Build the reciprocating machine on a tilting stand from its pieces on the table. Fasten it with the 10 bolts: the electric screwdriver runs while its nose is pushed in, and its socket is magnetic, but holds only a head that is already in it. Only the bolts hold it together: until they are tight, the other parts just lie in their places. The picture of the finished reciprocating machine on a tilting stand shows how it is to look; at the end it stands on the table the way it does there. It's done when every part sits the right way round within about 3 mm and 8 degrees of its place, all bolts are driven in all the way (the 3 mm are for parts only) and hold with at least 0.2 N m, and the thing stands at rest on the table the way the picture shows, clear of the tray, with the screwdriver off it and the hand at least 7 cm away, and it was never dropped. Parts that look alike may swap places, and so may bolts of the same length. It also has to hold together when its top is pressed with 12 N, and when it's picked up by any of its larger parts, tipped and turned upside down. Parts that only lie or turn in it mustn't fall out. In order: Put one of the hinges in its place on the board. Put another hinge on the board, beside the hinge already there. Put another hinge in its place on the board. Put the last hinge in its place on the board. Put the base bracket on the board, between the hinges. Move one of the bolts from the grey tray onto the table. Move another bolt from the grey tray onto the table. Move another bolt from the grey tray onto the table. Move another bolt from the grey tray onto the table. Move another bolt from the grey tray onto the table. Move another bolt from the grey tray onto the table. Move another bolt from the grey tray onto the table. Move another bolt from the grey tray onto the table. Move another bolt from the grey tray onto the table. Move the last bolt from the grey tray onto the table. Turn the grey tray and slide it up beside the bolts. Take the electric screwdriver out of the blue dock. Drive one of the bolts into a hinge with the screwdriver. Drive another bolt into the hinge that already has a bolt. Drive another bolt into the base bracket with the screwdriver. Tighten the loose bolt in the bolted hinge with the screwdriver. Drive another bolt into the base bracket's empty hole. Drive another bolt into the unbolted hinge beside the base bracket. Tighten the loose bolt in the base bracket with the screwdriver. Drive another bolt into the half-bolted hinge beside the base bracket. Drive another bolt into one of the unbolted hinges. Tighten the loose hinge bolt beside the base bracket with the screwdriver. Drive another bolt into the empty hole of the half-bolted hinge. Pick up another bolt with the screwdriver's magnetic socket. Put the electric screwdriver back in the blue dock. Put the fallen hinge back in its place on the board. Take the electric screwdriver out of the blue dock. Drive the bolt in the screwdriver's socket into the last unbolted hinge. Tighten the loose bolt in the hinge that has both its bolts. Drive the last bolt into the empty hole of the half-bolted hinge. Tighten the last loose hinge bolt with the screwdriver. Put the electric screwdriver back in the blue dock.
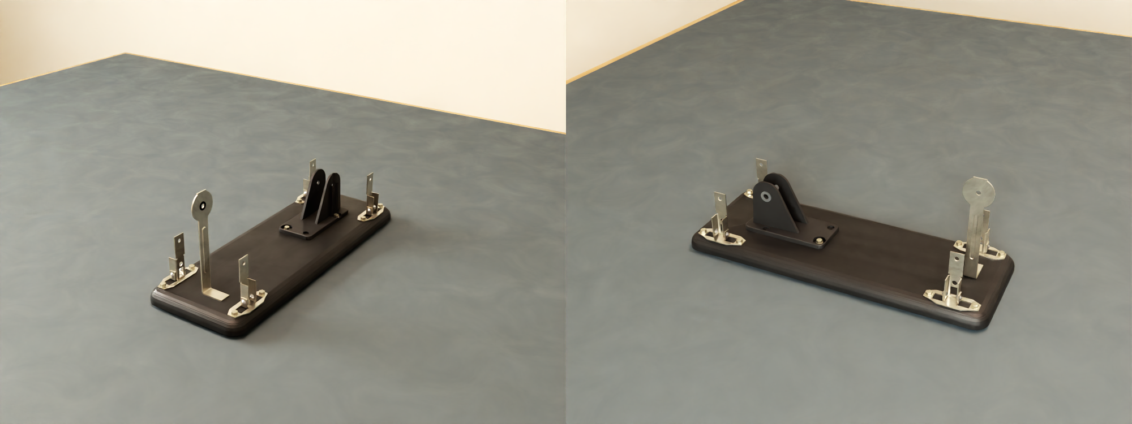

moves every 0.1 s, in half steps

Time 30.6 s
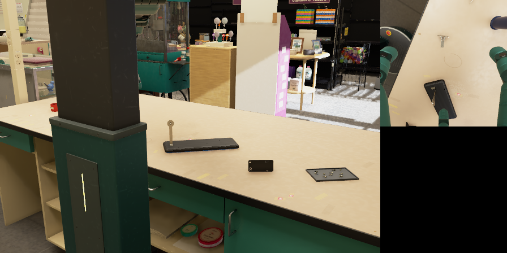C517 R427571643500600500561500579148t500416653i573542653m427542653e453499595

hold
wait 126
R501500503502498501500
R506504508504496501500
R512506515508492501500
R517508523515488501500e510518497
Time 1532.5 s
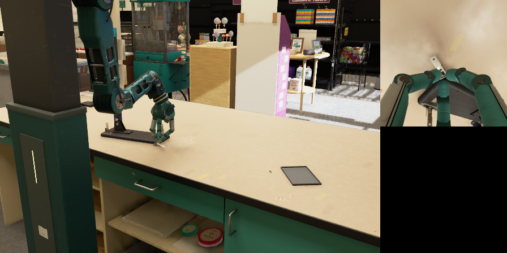C517 R469623629486598515405483526009t500487652i511506653m489506652e432569566

hold
hold
hold
hold
hold
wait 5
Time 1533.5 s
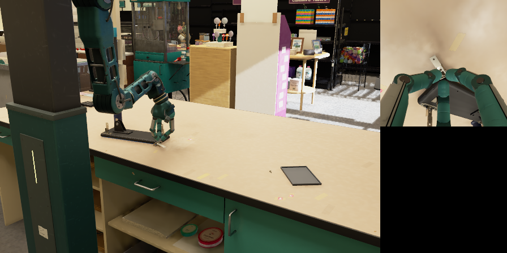C517 R469623629486598515405483526009t500487652i511506653m489506652e432569566

hold
hold
hold
hold
hold
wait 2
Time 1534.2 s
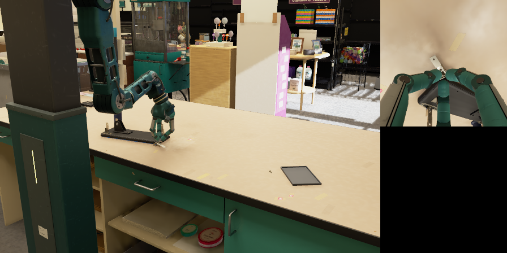C517 R469623629486598515405483526009t500487652i511506653m489506652e432569566

hold
hold
hold
hold
hold
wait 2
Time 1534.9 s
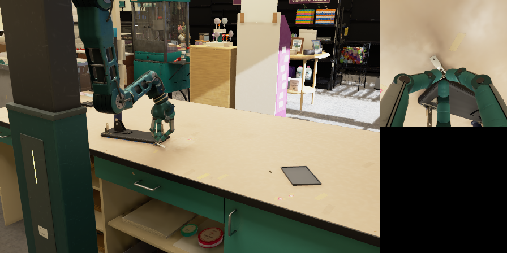C517 R469623629486598515405483526009t500487652i511506653m489506652e432569566

hold
hold
hold
hold
hold
hold
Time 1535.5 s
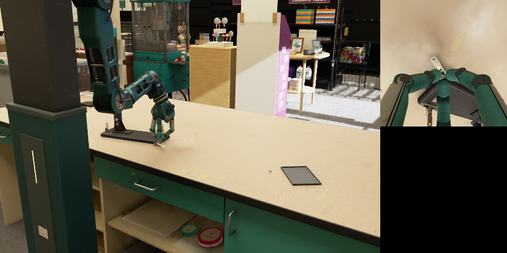C517 R469623629486598515405483526009t500487652i511506653m489506652e432569566

hold
hold
hold
hold
hold
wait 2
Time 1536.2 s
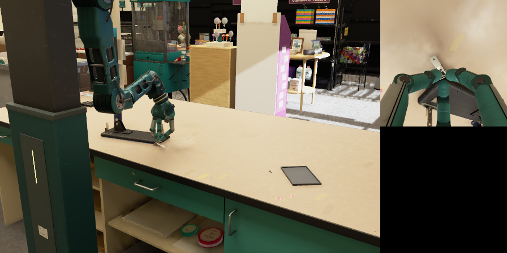C517 R469623629486598515405483526009t500487652i511506653m489506652e432569566

R499514502
R497532501
R497538501499498502500
R498530499
R500516500
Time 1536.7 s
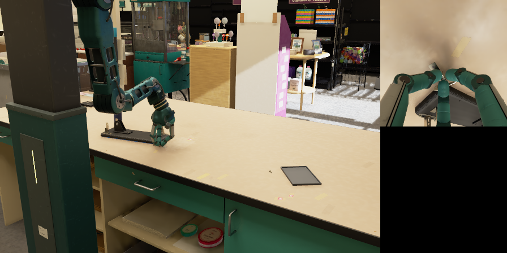C517 R469629629486598515405482525008t500488652i511506653m489506652e432569566

Rt500499501
R498508499
hold
Rt500497502
Rm499501502
hold
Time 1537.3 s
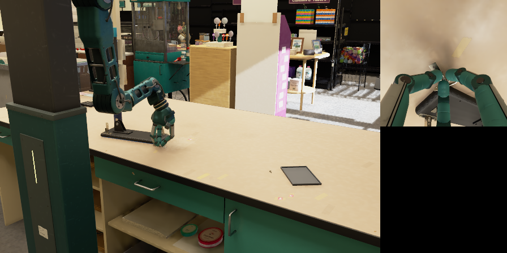C517 R469629629486598515405482525007t500489652i511506653m490506652e432569566

Rt500496502
hold
Rt500496502
Rm498501502
R499510497t500495502m497502502
R505510493
R511510487498502499500
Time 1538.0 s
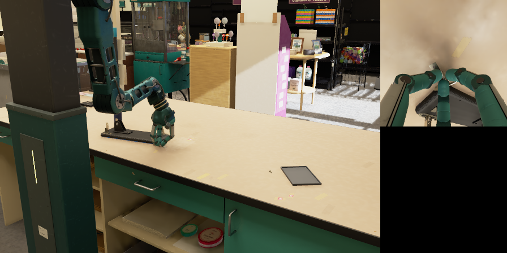C517 R469629629486598515405482525008t500488652i511506653m490506652e432569566

R516510480498504499500t500495502
R516508478497510501500
R514508479497522501500t500498501
R512506483500530500500t500502499
R509502486500532500500t500504499
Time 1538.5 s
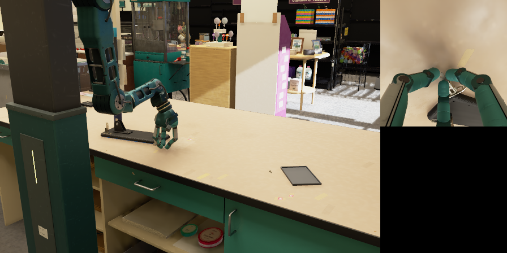C517 R473630625488598517409482539012t500485654i511506653m488507654e432570564

R509500486498534499500t500503499m499501500
R509500486498534499500t500502499m501500499
R509500486500534500500
R507500486500532500500m502499499
R507500486500532500500
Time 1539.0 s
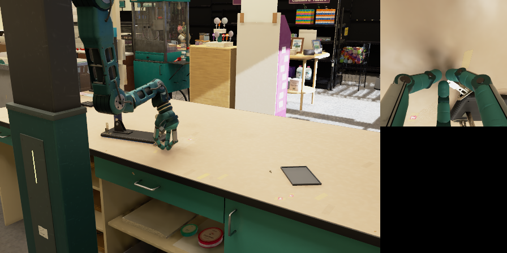C517 R475630621494598520426482564009t500488652i511506653m488507653e432570564

R507500487500532500500
R507500487500534500500
R507500486498534499500
R505500485497532501500
R505500487499530502500
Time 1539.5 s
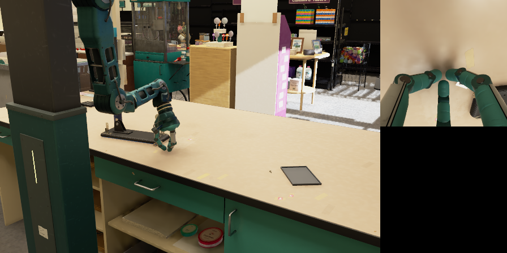C517 R477630618500598520446483583009t500488652i511506653m489506653e433569565

R504500489500524500500
R503500492500512500500
R501494498
R500474500
R501464504498494499500t500495500i504502500m496502500
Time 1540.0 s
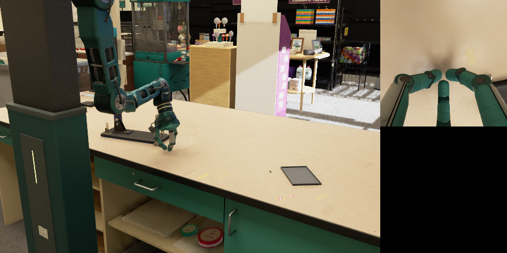C517 R478628616502598520458482589009t500488652i511506653m489506653e433569565

R502472507494488498500t500490500i508505500m492505500
R502482511492482499500
R504488514492480499500t500495500
R504490512492478499500
R505492510492480499500
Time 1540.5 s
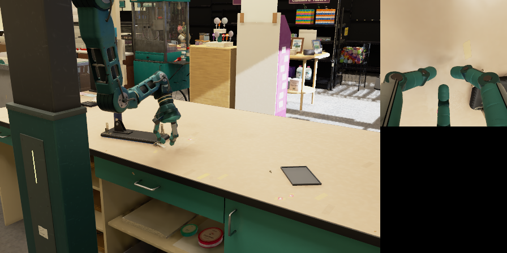C517 R478623618500599515446488583027t500478652i519511653m481511653e435569568

R504490512492480499500
R502490511492480497500
R502492511492480497500
R504492512494480500500
R504490512494478500500
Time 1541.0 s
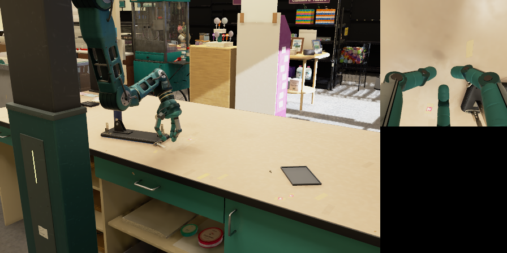C517 R479621621500600507431494573027t500478652i519511653m481511653e436568572

R502490511492478497500
R502490511492480497500
R503492510494484500500
R502494507496488501500
R501498504498494499500
